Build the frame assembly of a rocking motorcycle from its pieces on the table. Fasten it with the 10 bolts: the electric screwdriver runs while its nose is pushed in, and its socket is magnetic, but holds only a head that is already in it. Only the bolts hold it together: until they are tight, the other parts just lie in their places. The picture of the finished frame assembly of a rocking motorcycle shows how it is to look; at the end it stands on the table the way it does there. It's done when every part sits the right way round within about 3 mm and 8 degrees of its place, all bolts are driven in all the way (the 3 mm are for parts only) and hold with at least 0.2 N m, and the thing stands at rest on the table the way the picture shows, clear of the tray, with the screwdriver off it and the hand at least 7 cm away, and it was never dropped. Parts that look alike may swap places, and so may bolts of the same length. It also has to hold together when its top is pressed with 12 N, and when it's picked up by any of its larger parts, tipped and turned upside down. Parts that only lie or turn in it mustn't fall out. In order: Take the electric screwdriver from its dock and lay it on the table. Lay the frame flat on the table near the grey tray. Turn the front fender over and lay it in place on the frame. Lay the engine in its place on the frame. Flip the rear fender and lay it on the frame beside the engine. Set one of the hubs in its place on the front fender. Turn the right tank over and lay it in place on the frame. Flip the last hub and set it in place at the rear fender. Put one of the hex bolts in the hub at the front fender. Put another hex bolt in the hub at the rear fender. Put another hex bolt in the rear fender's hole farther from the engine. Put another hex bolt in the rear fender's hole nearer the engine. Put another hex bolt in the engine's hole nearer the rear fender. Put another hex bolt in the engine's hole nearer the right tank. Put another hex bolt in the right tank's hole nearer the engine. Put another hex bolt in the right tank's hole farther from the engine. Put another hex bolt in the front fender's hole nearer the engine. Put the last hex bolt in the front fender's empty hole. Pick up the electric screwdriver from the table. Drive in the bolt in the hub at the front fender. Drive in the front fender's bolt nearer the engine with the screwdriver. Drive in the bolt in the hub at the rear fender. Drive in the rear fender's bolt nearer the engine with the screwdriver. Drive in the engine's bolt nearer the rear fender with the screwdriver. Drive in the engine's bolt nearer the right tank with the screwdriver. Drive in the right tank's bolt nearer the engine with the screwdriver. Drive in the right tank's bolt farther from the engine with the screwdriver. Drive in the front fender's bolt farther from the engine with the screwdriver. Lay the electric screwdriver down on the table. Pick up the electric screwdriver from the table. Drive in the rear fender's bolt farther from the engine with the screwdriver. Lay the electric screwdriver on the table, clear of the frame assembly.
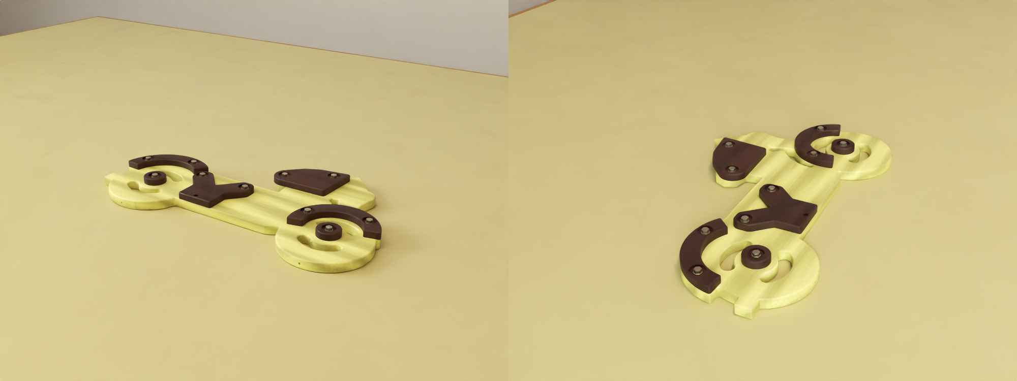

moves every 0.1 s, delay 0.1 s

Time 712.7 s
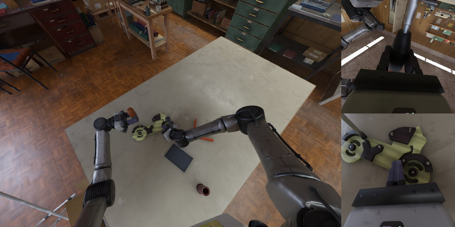C562 R490680320443560556570500571000e587613300 L453647323596495528472500596035e427649230 E484562

hold
L501503498
hold
hold
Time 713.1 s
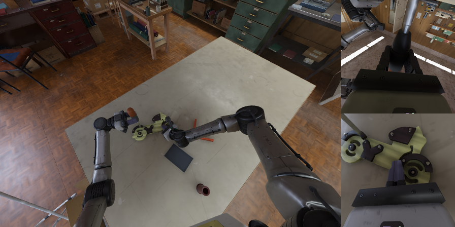C562 R490680320443560556570500571000e587613300 L453647323596495528472500596035e427649231 E484562

hold
hold
hold
hold
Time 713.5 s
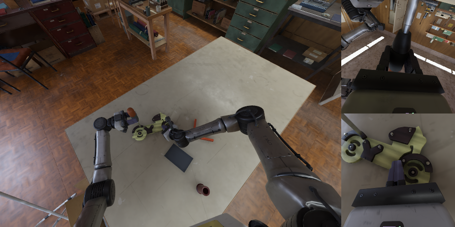C562 R490680320443560556570500571000e587613300 L453647323596495528472500596035e427649231 E484562

hold
hold
hold
hold
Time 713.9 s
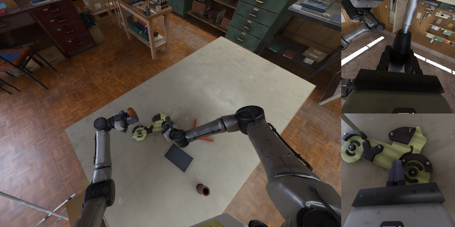C562 R490680320443560556570500571000e587613300 L453647323596495528472500596035e427649231 E484562

hold
hold
hold
hold
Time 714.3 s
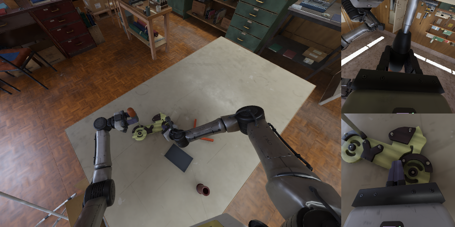C562 R490680320443560556570500571000e587613300 L453647323596495528472500596035e427649231 E484562

L501500498
L501496499
L500492499
L501487499
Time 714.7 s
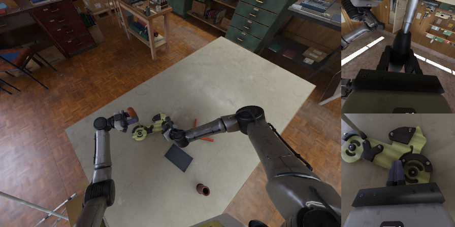C562 R490680320443560556570500571000e587613300 L453646323596495528472500596035e427649231 E484562

L507484497
L514488494
L518496492
L518502492
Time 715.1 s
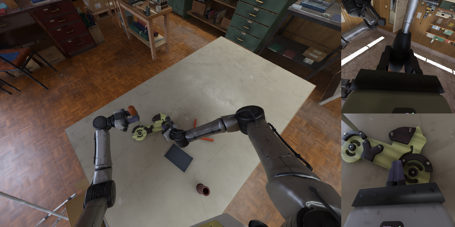C562 R490680320443560556570500571000e587613300 L457641322596495528472499596035e428649230 E484562

L512506494
L505507496
L500505498
hold
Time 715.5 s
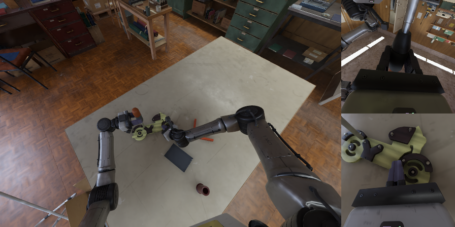C562 R490680320443560556570500571000e587613300 L461643320596495528472499596035e430651227 E484562

hold
hold
hold
hold
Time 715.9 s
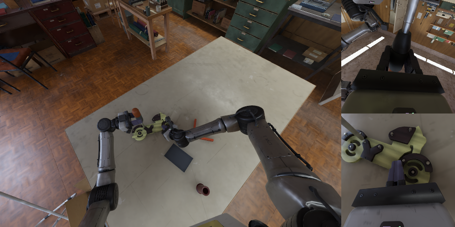C562 R490680320443560556570500571000e587613300 L461644320596495528472500596035e430651227 E484562

hold
hold
hold
hold
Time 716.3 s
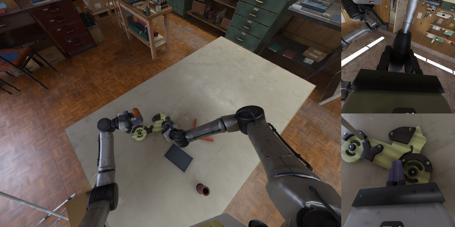C562 R490680320443560556570500571000e587613300 L461644320596495528472499596035e430651227 E484562

hold
hold
hold
hold
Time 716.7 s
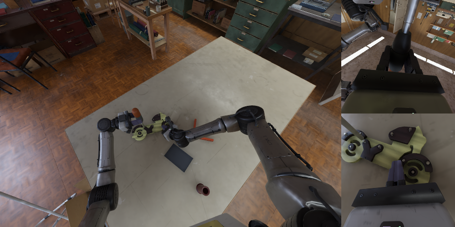C562 R490680320443560556570500571000e587613300 L461644320596495528472499596035e430651227 E484562

hold
hold
hold
hold
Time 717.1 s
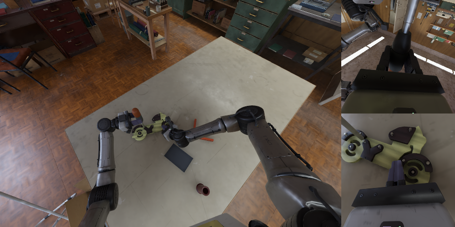C562 R490680320443560556570500571000e587613300 L461644320596495528472499596035e430651227 E484562

hold
hold
hold
hold
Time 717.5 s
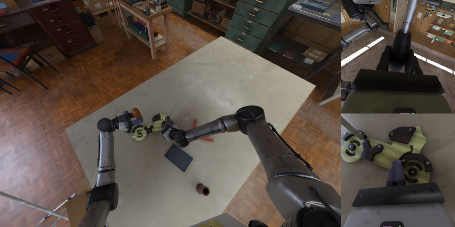C562 R490680320443560556570500571000e587613300 L461644320596495528472499596035e430651227 E484562

hold
hold
hold
hold
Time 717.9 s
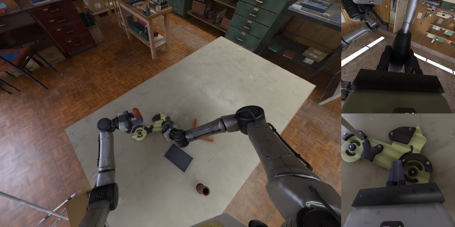C562 R490680320443560556570500571000e587613300 L461644320596495528472499596035e430651227 E484562

hold
hold
hold
hold
